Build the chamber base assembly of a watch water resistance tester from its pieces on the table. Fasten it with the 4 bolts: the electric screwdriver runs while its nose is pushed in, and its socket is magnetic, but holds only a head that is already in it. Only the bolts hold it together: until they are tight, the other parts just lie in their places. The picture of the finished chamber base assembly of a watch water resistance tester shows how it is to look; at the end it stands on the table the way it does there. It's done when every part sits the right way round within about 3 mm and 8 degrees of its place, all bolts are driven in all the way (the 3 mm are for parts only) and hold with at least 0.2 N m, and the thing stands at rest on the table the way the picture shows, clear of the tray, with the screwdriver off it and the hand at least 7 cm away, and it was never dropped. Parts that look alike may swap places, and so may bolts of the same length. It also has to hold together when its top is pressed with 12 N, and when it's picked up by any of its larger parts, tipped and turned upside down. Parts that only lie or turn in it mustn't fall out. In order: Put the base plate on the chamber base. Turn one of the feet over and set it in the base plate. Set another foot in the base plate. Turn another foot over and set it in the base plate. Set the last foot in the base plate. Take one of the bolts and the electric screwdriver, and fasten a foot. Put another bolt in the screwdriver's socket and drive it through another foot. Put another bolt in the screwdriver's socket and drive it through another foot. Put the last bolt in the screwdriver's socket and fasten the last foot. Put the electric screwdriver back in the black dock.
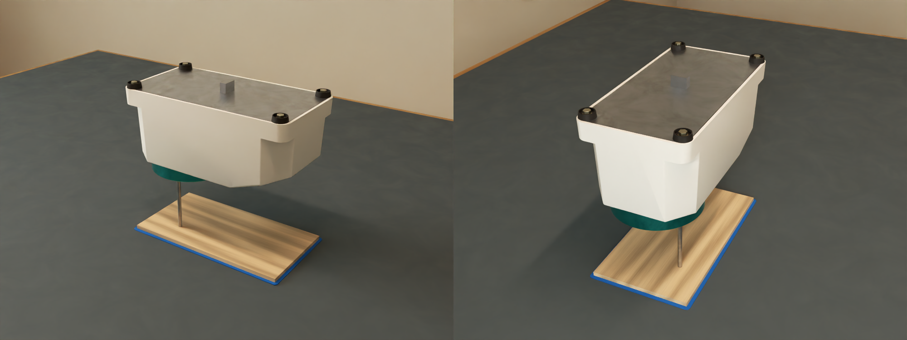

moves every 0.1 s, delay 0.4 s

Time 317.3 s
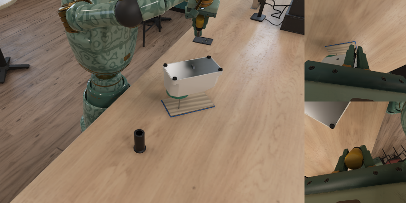C542 R550618498504593536405493530032e484583446 L555642525511597479599488495009e564623598

R511493494488482490500 L514516537496467512500
R512492494486478489500 L515519539496462514500
R512491496485477489500 L514521538496461514500
R512491495485477490500 L514521537496461514500e479507545
R511491494484477491500 L515522537497461515500
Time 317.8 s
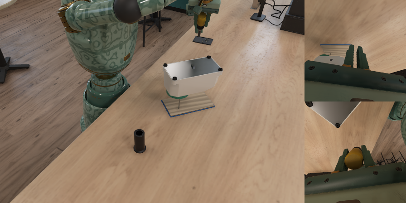C542 R552614494507595531402500519032e484579447 L558644535508597478598496518009e562623612

R510491494484477492500 L515522538498461515500
R509491495484476493500 L515522538498460515500
R509491496484476495500 L514521537498461515500
R510492495483476496500 L512521538499461515500
R509494496483478497500 L511522539499461516500
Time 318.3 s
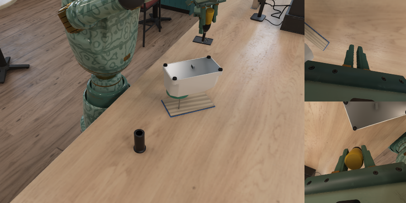C542 R558611491515598511404517479032e486571456 L565654553500596474565520574009e552626638

R507495496484480498500 L509522538499461516500
R505499497488484500500 L508522538500462516500
R503504499493491500500 L507524538500462517500
R501507500 L507526539499462517500
R499507500 L508526539499462517500
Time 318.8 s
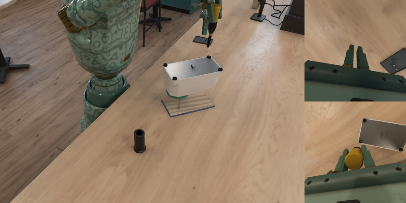C542 R564607489527595487429510431032e486566463 L574668576494594467482531593009e538618656

R499505500500500500500 L507525537500465516500
R499504500 L504524533500470514500
R499502500 L502520526500477511500
L501515516500486507500
L500510508500493504500
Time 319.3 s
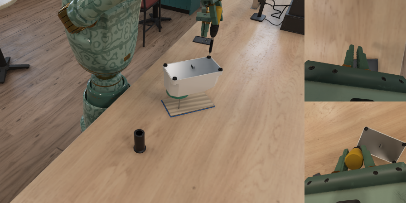C542 R565610488530593479440501420032e487566465 L579681597490591459417515554009e530607663

L500505502500497501500
L499501500
hold
hold
hold
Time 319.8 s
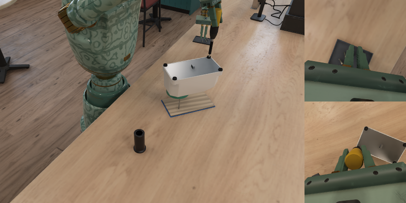C542 R565611488530593479440501420032e487566464 L581691609490589455402499520009e530607663

R499499500
hold
hold
hold
hold
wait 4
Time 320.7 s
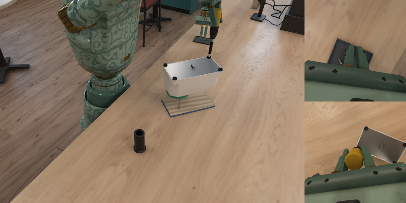C542 R565611488530593479440501420032e487566464 L581692609490589455402499519009e529607663

hold
hold
hold
hold
hold
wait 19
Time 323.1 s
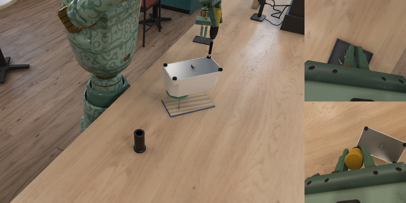C542 R565611488530593479440501420032e487566464 L581692609490589455402499519009e530607663

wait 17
R499499501
R498500501
hold
R499500500
R499501500
hold
hold
R500499501
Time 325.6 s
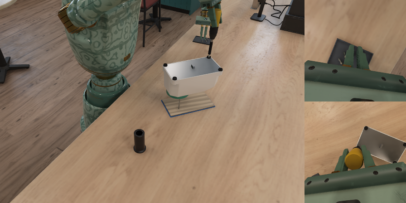C542 R565612488530593479440501420032e487566464 L581692609490589455402499519009e530607663

hold
R499500500
R499501500
R499501500
R499500500
hold
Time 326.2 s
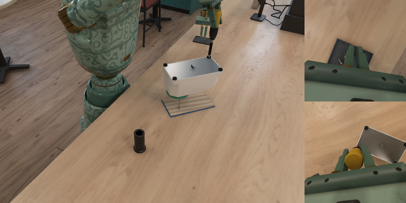C542 R565612488530593479440501420032e487567464 L581692609490589455402499519009e529607663

R499499500
hold
hold
hold
hold
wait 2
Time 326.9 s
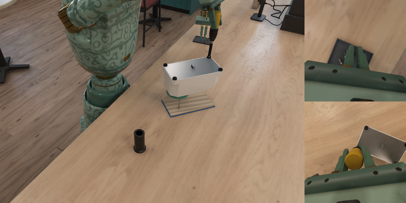C542 R565614488530593479440501420032e487567463 L581692609490589455402499519009e529607663

hold
R499499500
R499501500 L500501500
R499503500 L500502500
R499503500 L500502500
R499504500 L500503500
R500505500 L500503500
R500505500 L500503500
L501503500
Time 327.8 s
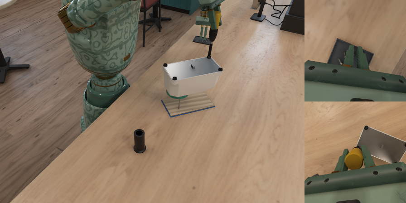C542 R565614488530593479440502420032e487567463 L581692608490589455402499519009e530607663

L501503500
L500503500
L500503500
L500503500
L500502500
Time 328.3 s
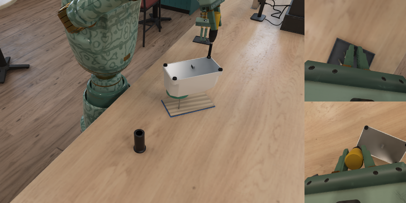C542 R565615488530593479440501420032e487568463 L581694609490589455402499519009e530609663

R499504501 L500501500
hold
L500500500
L500500500500500500491
hold
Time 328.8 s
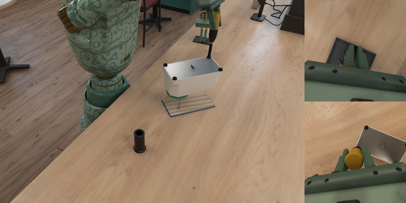C542 R565615488530593479440501420032e487568463 L581696609490589455402499519009e530610662

hold
hold
hold
hold
R499503499
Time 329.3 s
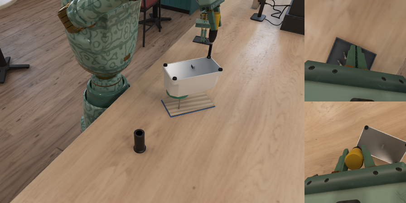C542 R565615488530593479440501420032e487568463 L581696609490589455402499519003e531610662

hold
R500504500
hold
hold
R499504500
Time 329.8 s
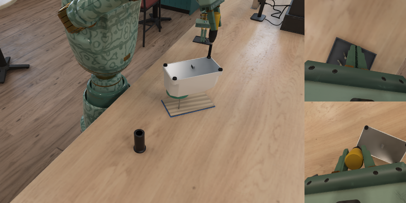C542 R565615488530593479440502420032e487568463 L581696609490589455402499519003e531610662

hold
hold
hold
R500504500
hold
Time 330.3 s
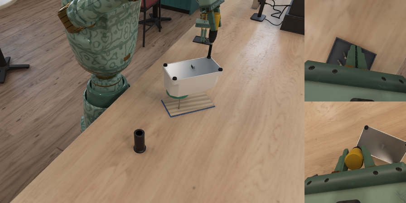C542 R565615488530593479440501420032e487568463 L581696609490589455402499519003e531610662

hold
hold
hold
hold
hold
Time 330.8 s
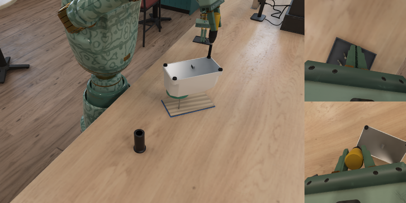C542 R565616488530593479440501420032e487568463 L581696609490589455402499519003e531610662

hold
hold
hold
hold
R499504500
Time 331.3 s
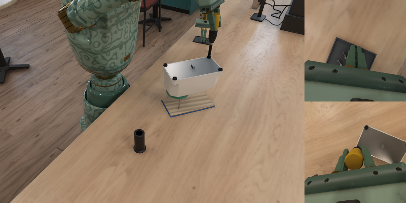C542 R565616488530593479440501420032e487568463 L581696609490589455402499519003e531610662

hold
hold
hold
hold
hold
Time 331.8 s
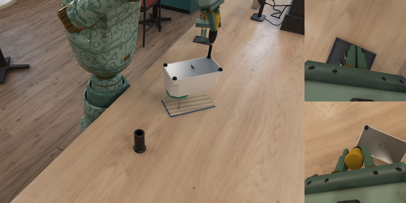C542 R565616488530593479440501420032e487568462 L581696609490589455402499519003e531610662

hold
hold
hold
hold
hold
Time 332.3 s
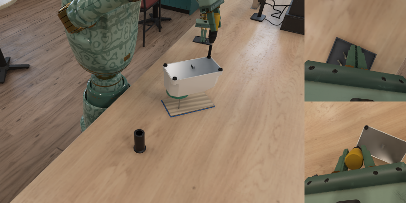C542 R565616488530593479440501420032e487568462 L581696609490589455402499519003e531610662

hold
hold
hold
hold
hold
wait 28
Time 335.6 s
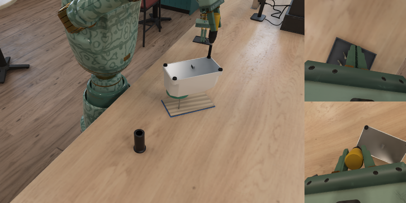C542 R565616488530593479440501420032e487568462 L581696609490589455402499519003e531610662

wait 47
L500494499
L500486498
L500481492500504497500
L499481484499510492500
L498483472498517485500
L497486459497523479500
L497486451498527475500
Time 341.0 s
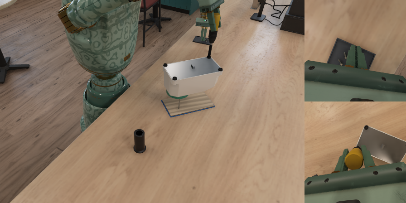C542 R565616488530593479440501420032e487568462 L581694608491589455402499519003e530608663

L497483448499529473500
L497484448501529472500
L497487447502529472500
L498488447503528472500
L499488447505527472500
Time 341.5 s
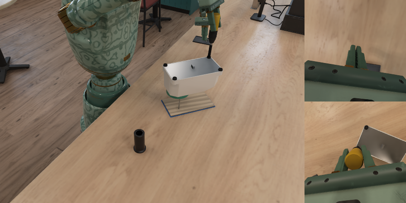C542 R565616488530593479440501420032e487568462 L580686594500589454414524546003e530608663

R499501500 L498488446507527472500
R499497501 L498488447508527472500
R499489501 L497488449510526472500
R500479501 L496488451511525472500
R501474501502500499500 L496485451512524472500
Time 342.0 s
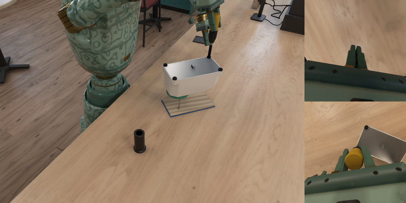C542 R565616488530593479440501420032e487568462 L578678562522585453478552583003e538623655

R503480503503500498500 L497484451514524473500
R509490506507500497500 L498484452515523474500
R514501510512500497500 L497484454514521475500
R516508512513500496500 L496484459513517479500
R514512512512500496500 L497485467511513484500
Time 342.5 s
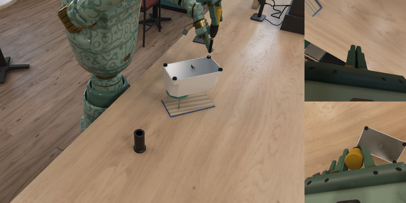C542 R565609488530593480440502420032e486565465 L577671534542578453544528585003e549640632

R510512509510500497500 L498486479507508490500
R505509506506500498500 L498486489
R501506503503500499500 L498489495500501499500
hold
R499499501 L499498501
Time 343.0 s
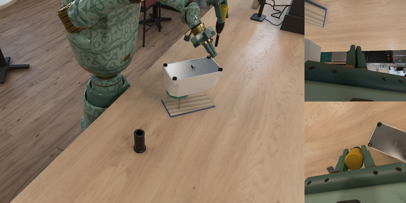C542 R572610493535594498441521422032e490571464 L576663511557569455574482565003e557642606

hold
hold
hold
hold
hold
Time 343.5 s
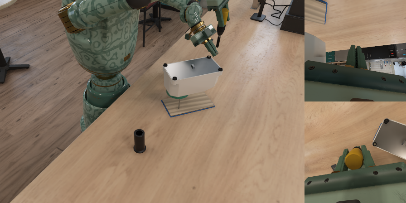C542 R574613494537593504441526424032e490574462 L576659508558568455575477562003e558641602

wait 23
R500500501
R502505502
R504510503
R503512503
R501512503
R499511504
R499509504
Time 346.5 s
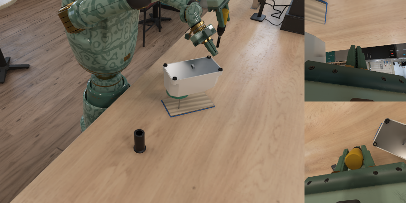C542 R575614495537593504441526424032e491575462 L576659508558568455575478562003e558641602

R499507503
R499506502
R499505502
R500506502
R500506503
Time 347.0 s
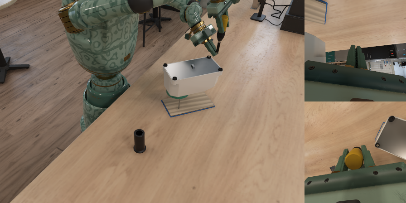C542 R576621497537593504441526424032e492578462 L576659508558568455575478562003e558641602

R500505502
R500505502
R500505502
hold
hold
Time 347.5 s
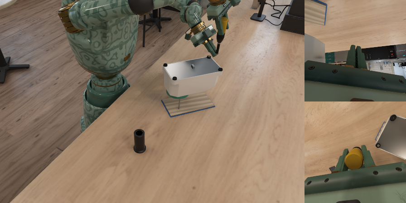C542 R576623497536593504441526424032e493579462 L576660509558569455575477562003e558641602

R499499501
R499497500501499500490
R499498501501499500490
R499500501501500500490
R499500501501500500490
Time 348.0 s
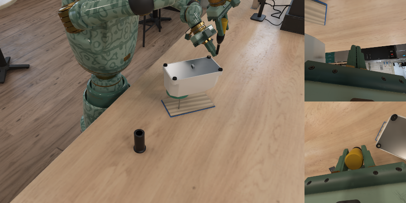C542 R576624498537593503441526424031e493580462 L576660508557568455575478562000e558641602

hold
hold
hold
hold
hold
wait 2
